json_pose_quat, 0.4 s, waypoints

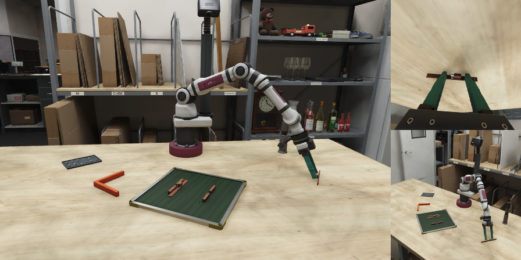R 347 491 778, 26 37 -89, -82 57 0, 45. Camera 1264 -126 1212, -96 13 -25, 13 99 2
{"arm": {"position": [0.347, 0.491, 0.778], "rotation": [0.205, -0.450, 0.863, 0.107], "gripper": 0.045}}

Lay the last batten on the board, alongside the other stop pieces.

{"arm": {"gripper": 0.039}}
